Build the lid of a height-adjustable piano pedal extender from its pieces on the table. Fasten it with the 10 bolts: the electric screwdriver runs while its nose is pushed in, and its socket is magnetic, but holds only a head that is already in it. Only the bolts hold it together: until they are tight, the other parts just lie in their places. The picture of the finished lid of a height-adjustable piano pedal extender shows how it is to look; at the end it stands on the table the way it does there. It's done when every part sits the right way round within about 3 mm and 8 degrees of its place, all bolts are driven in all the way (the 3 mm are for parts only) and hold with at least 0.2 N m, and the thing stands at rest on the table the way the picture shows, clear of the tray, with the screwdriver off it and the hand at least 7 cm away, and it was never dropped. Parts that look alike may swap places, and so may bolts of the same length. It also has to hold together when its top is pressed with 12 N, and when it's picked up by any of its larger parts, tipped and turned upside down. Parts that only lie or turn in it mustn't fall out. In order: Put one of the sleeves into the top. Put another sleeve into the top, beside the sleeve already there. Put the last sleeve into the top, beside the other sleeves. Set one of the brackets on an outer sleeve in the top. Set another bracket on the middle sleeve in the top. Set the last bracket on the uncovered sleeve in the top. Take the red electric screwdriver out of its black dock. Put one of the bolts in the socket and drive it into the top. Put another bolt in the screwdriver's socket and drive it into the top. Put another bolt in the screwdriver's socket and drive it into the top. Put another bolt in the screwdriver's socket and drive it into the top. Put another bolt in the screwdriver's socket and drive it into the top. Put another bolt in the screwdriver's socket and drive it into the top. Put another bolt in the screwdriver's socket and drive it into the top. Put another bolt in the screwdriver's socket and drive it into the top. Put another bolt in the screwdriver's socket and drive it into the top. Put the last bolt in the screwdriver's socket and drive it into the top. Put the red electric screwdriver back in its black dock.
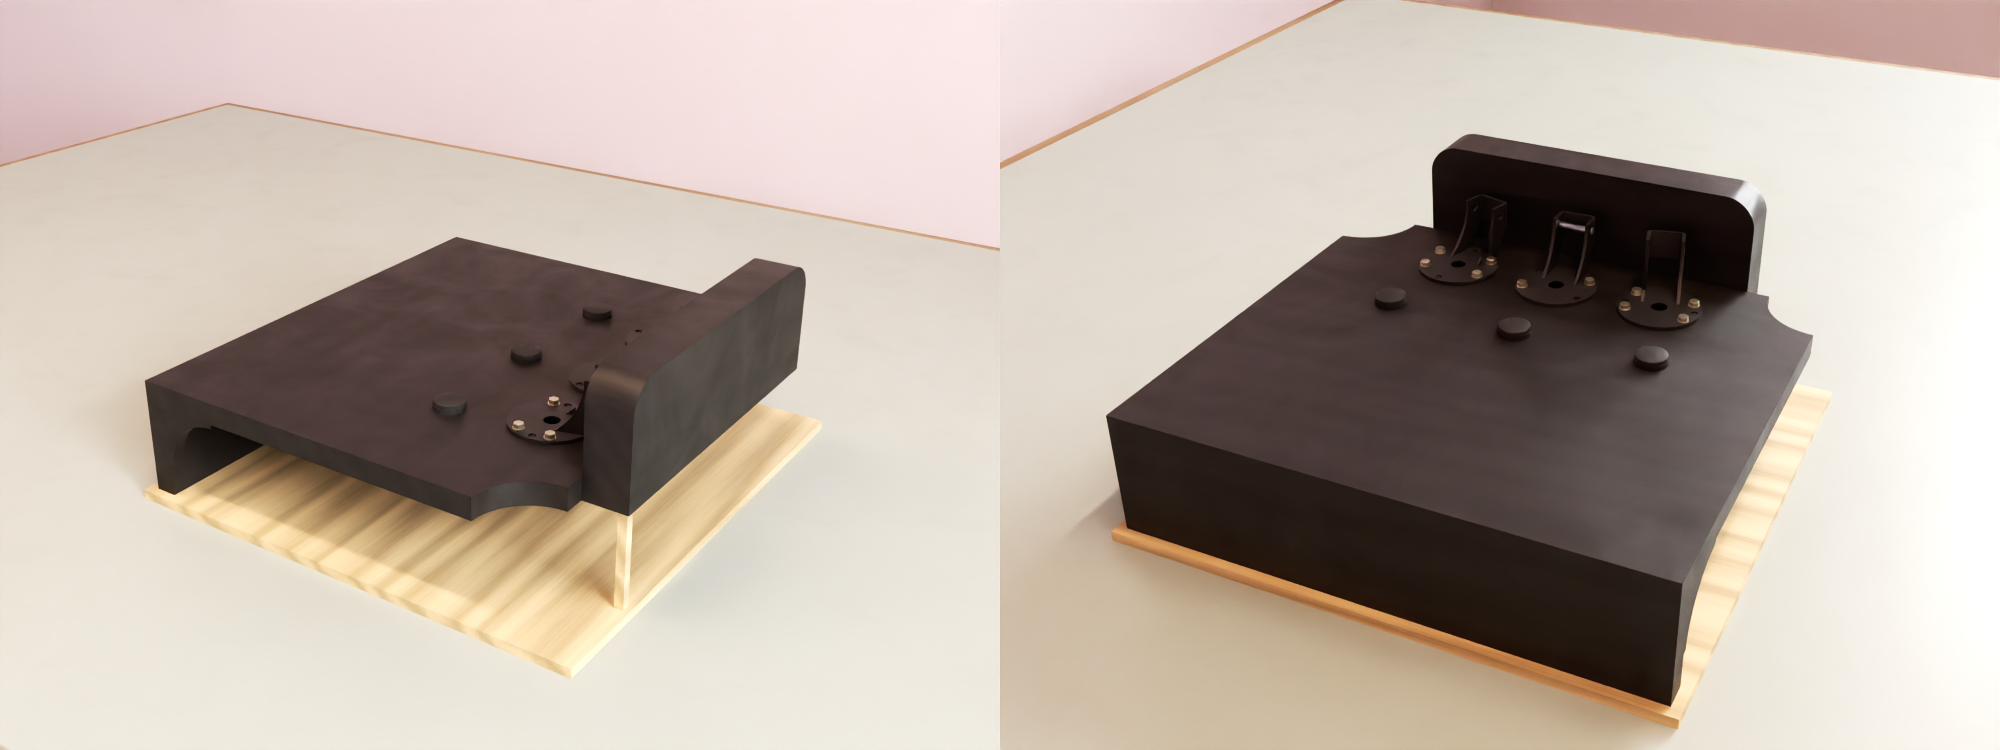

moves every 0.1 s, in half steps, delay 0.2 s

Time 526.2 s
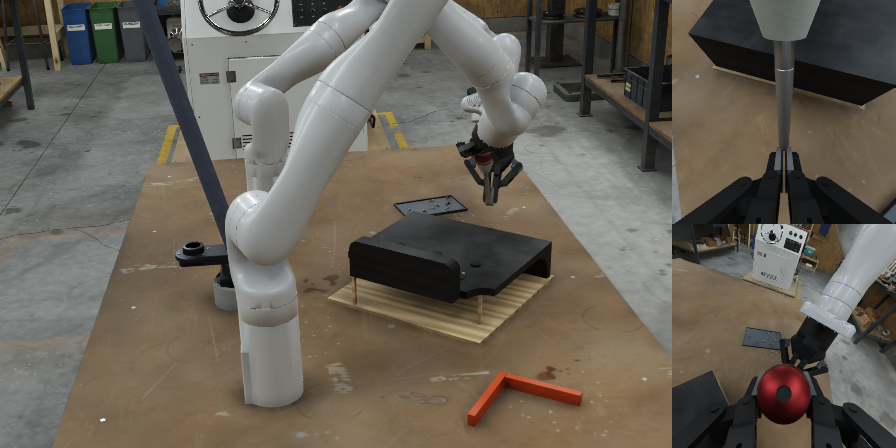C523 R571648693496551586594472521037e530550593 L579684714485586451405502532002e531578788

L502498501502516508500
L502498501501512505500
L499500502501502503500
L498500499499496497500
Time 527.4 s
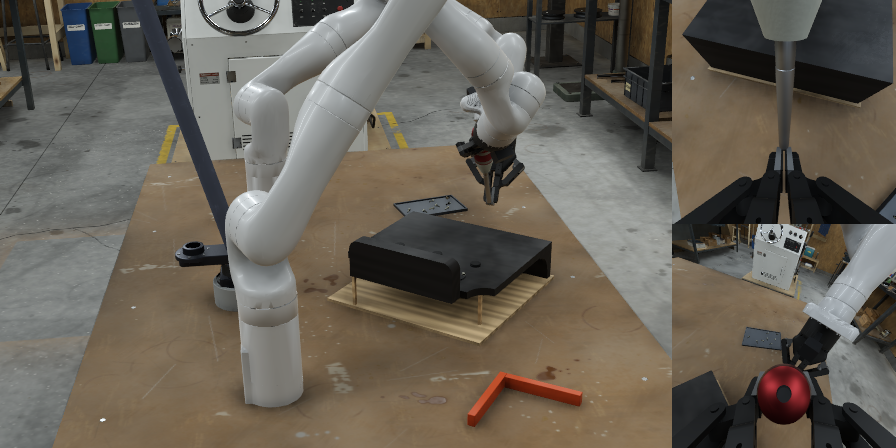C523 R571648693496551586594472521037e529550593 L579684714482586453407500536002e533579786

hold
hold
hold
hold
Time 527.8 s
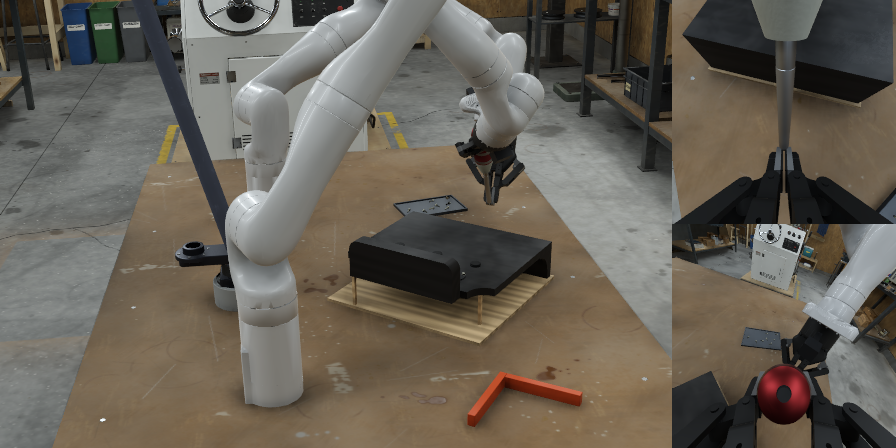C523 R571648693497551586594472520037e529550593 L579684714481586453407500536002e533579786

hold
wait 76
L500500500500500500504
hold
hold
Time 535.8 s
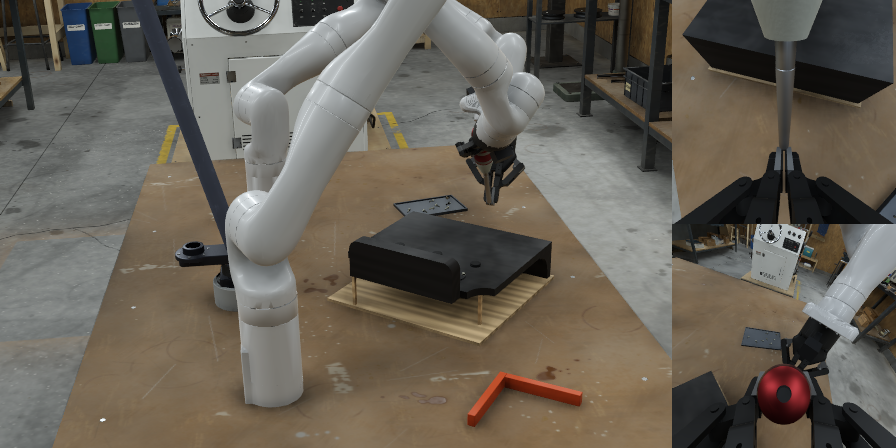C523 R571648693497551586594472520037e529550593 L579684714481586453407500536002e533579786

hold
hold
R499492497 L501506503
R498486492500498500500 L502510504499498502500
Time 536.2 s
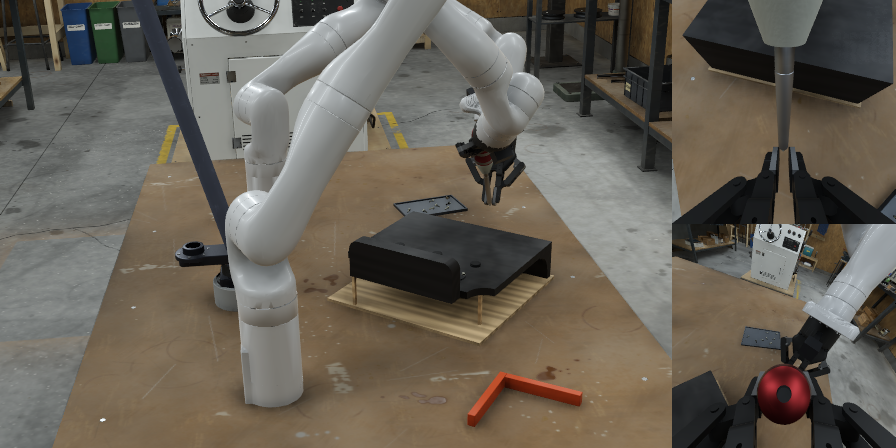C523 R571648693497551586594472520037e529550593 L579684714481586453407500536010e533579786

R494472478497498501500 L502516508501492505500
R488460465493496501500 L500518512505486507500
R479446449489492503500 L499518513507480511500
R469442437485490503500 L498516515508474514500
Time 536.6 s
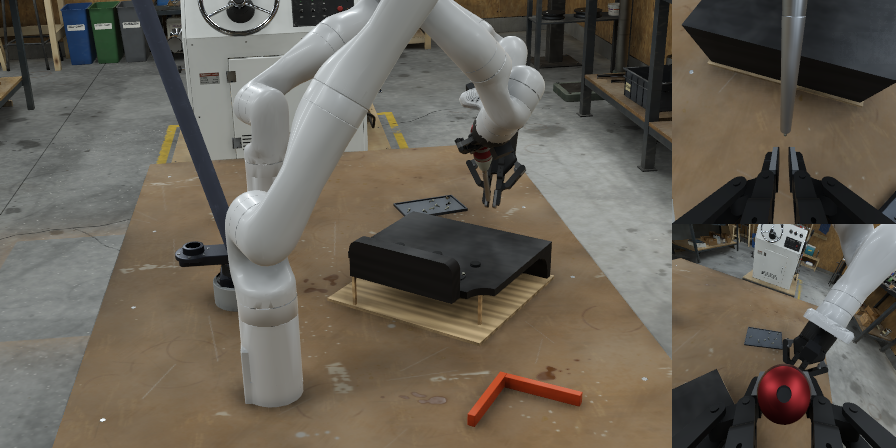C523 R570644690496552585594473521037e527548592 L580686715481586453405497532010e533580786

R465444425482490503500 L497510517509470517500
R460450420482488503500 L494508519511468518500
R462458414481488505500 L494504519512468516500
R464462410483488506500 L494504519512468516500
